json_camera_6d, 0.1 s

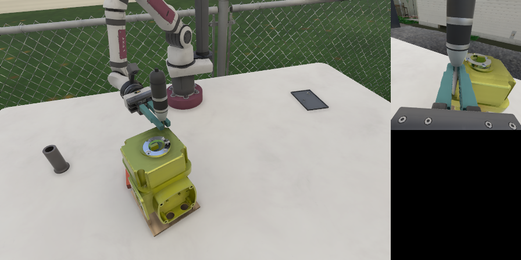R -84 -16 566, 63 60 -50, -77 43 -47, 10. Camera 561, -4 -76 -65
{"arm": {"position": [-0.084, -0.016, 0.566], "rotation": [0.066, -0.677, -0.733, -0.775, 0.428, -0.465], "gripper": 0.010}}

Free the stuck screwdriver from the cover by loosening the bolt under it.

{"arm": {"position": [-0.083, -0.016, 0.565], "rotation": [0.070, -0.682, -0.728, -0.688, 0.495, -0.530], "gripper": 0.000}}
